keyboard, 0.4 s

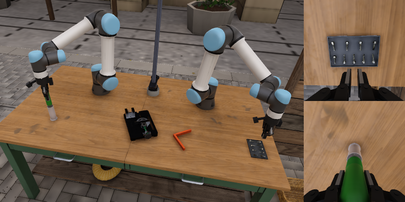R -639 854 1175, 0 100 0, -34 0 94, 33. L 692 920 941, 0 100 0, 16 0 99, 10. Camera 1048, 2 60 80, 100 -3 0

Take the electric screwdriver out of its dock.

R> r29 x10 L> a12 f42 w13 q1
